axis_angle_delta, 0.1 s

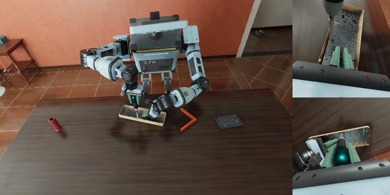R 533 -147 174, 1 0 -100, -27 -96 0, 34. L 513 -101 28, -19 -68 -70, -96 27 0, 9. Base. Camera 1240 -22 887, -72 -5 -69, 0 100 -8

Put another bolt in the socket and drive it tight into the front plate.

right position: 0.0 0.0 0.1; gripper: 2.0
left position: 0.0 0.0 -0.3; rotation: 0.97 0.21 0.16 0.3; gripper: 1.0
